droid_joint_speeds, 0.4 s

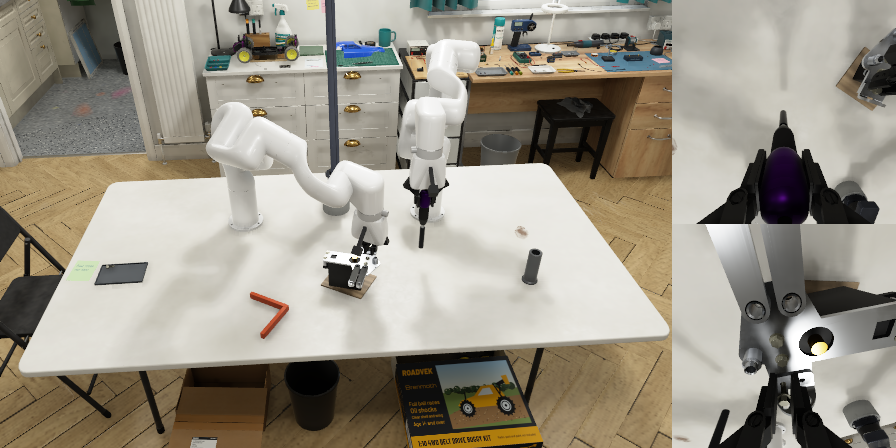R joints -3 41 61 97 -24 69 92, 422 78 901, -23 4 -97, -48 -87 8, 13. L joints 20 -36 -3 144 -2 71 -162, 347 248 1013, 0 0 -100, 0 -100 0, 35. Camera 1769 -90 1938, -82 4 -58, 6 100 -2

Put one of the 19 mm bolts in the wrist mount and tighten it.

[0.01, 0.01, -0.01, 0.01, -0.01, -0.02, 0.00, 1.00, 0.00, 0.00, 0.00, 0.00, 0.00, 0.00, 0.00, 1.00]
